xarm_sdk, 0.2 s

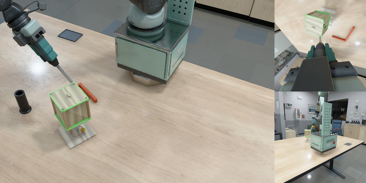R 420 -172 310, -14 50 -86, -10 -87 -49, 34. Camera 950 440 893, -63 -34 -70, -48 88 1
arm.set_servo_cartesian([419.8, -172.2, 310.4, -150.4, 9.8, -1.3])
arm.set_gripper_position(310)

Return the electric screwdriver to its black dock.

arm.set_servo_cartesian([420.0, -172.6, 311.2, -150.4, 9.8, -1.3])
arm.set_gripper_position(4)
